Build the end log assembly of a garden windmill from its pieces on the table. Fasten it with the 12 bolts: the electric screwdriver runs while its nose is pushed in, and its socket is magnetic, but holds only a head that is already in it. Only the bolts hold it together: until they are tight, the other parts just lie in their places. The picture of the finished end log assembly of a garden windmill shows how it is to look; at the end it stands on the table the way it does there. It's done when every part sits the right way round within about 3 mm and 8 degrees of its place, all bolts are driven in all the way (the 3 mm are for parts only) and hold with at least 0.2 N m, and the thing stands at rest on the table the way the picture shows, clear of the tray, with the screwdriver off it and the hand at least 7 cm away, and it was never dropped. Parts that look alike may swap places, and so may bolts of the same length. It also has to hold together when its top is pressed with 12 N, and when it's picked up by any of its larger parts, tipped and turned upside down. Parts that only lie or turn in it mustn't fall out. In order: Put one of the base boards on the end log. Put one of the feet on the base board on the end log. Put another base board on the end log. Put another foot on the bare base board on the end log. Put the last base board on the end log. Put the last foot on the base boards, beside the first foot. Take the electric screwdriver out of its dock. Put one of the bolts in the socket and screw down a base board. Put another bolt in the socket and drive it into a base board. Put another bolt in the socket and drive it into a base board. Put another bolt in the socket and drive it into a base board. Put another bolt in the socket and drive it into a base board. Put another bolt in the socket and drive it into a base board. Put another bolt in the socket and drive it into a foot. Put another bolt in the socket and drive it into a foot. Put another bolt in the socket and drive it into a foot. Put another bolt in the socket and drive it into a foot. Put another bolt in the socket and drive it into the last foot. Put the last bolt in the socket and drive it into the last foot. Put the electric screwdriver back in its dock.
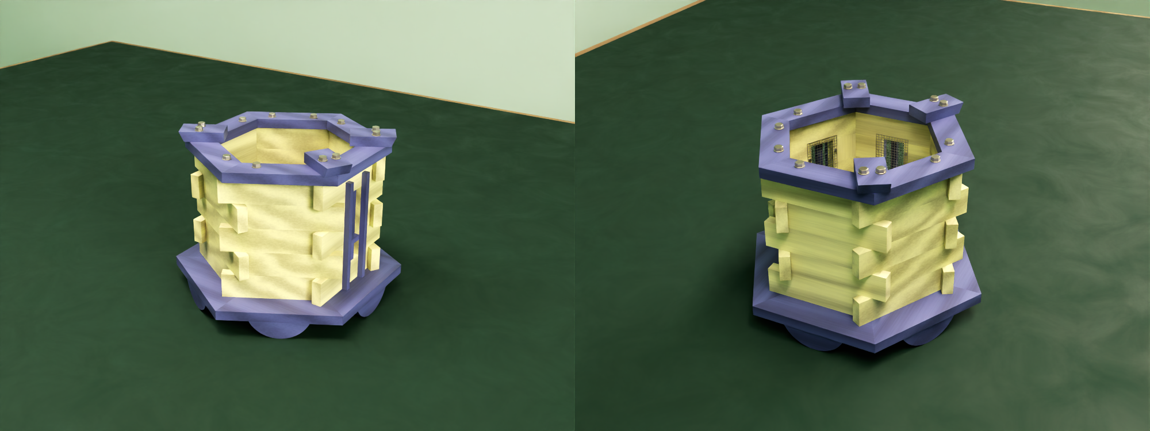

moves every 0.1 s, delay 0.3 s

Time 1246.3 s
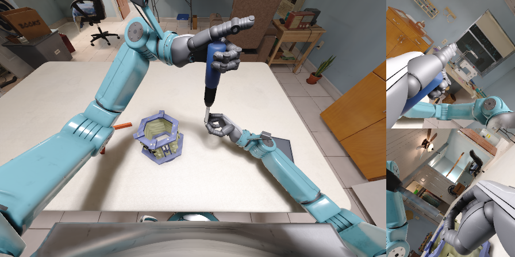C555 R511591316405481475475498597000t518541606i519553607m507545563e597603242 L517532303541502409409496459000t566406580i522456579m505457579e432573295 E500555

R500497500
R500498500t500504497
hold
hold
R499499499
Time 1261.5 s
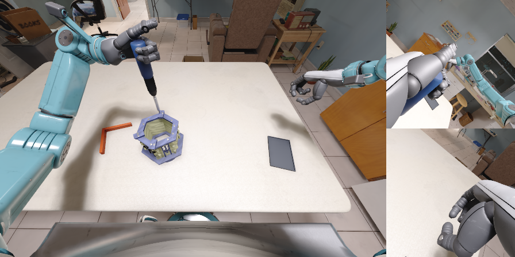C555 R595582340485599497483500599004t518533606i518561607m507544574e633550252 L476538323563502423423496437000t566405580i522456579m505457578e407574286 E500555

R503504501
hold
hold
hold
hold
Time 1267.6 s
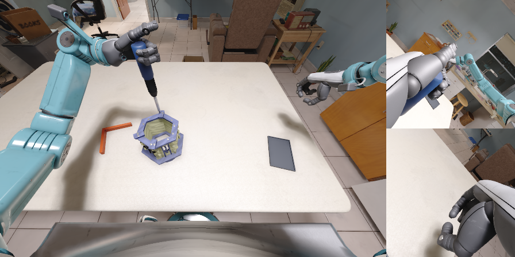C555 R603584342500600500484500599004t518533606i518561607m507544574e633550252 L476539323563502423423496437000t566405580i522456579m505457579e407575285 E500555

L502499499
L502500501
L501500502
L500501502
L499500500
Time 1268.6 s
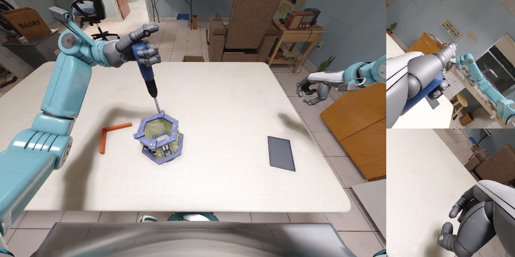C555 R603584342500600500484500599004t518533606i518561607m507544574e633550252 L476540323563502423423496437000t566405580i522456579m505457578e407575285 E500555

hold
hold
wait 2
Le519512502
hold
hold
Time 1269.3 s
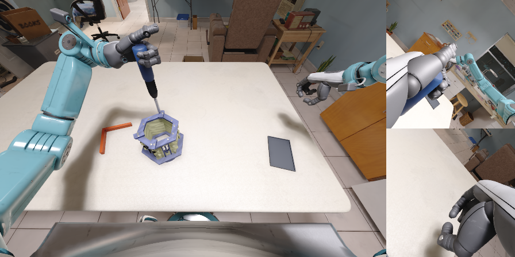C555 R603584342500600500484500599004t518533606i518561607m507544574e633550252 L476540323563502423423496437000t566405580i522456579m505457578e407575285 E500555

hold
hold
hold
hold
hold
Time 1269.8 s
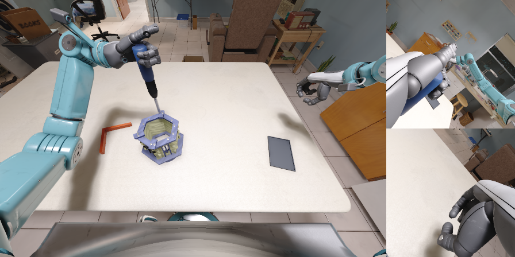C555 R603584342500600500484500599004t518533606i518561607m507544574e633550252 L476540323563502423423496437000t566405580i522456579m505457578e412578286 E500555

hold
L500500500
L500501499
L499502499
L499502499
L500502500
hold
L500499500
hold
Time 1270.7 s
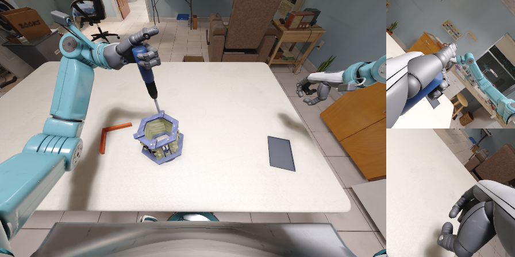C555 R603584342500600500484500599004t518533606i518561607m507544574e633550252 L476541323563502423423496437000t566405580i522456579m505457578e412579285 E500555

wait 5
L500500500i500500497m500500497
L500503500
L501505499i500500495m500500494
L501507500
L500507500
L500506501
L500506501i500500495
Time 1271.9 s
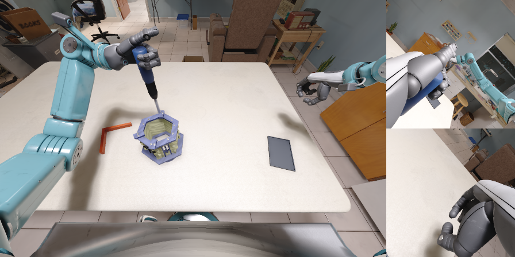C555 R603584342500600500484500599004t518533606i518561607m507544574e633550252 L476542322563502423423497437000t566405580i522456579m505458578e412579285 E500555

L500506501
L500507501
L500507501
L500507501
L500507501
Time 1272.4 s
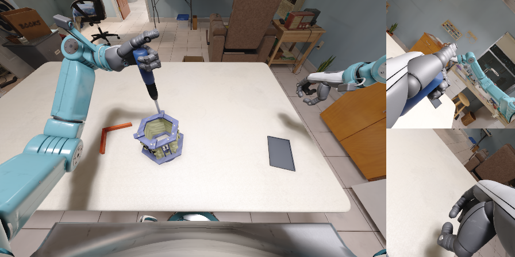C555 R603584342500600500484500599004t518533606i518561607m507544574e633550252 L476543323563504423423497436000t566406580i521457579m505458578e411579285 E500555

hold
L500508501
hold
hold
hold
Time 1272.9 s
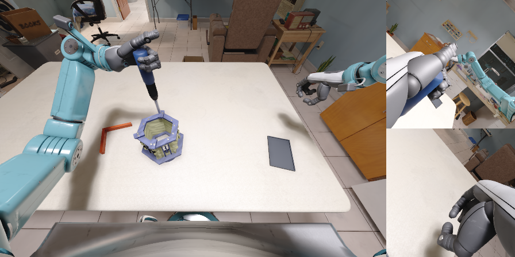C555 R603584342500600500484500599004t518533606i518561607m507544574e633550252 L476543323563504423423497436000t566406580i521457579m505458578e411580285 E500555

hold
L500508502
hold
hold
hold
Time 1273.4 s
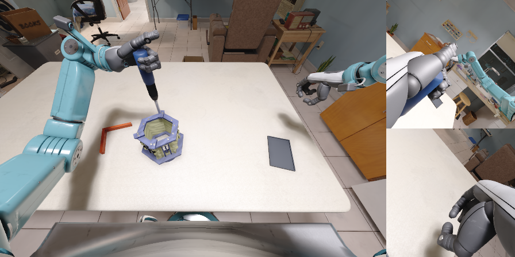C555 R603584342500600500484500599004t518533606i518561607m507544574e633550252 L476544323563505423423497436000t566406580i521457579m505458578e411580285 E500555

hold
hold
hold
L500508501
hold
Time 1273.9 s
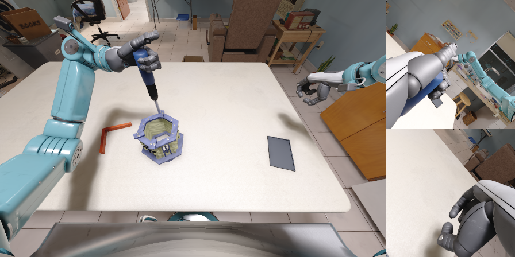C555 R603584342500600500484500599004t518533606i518561607m507544574e633550252 L476544323563505423423497436000t566406580i521457579m505458578e411580285 E500555

hold
hold
hold
hold
L500508502
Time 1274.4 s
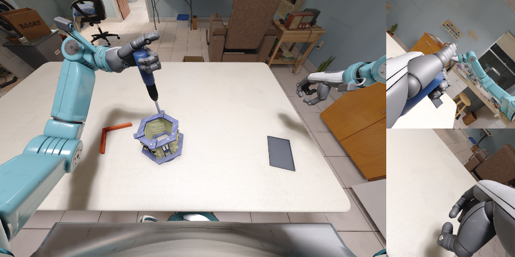C555 R603584342500600500484500599004t518533606i518561607m507544574e633550252 L476544323563505423423497436000t567406580i521457579m505458578e411580285 E500555

hold
hold
hold
hold
L500508501
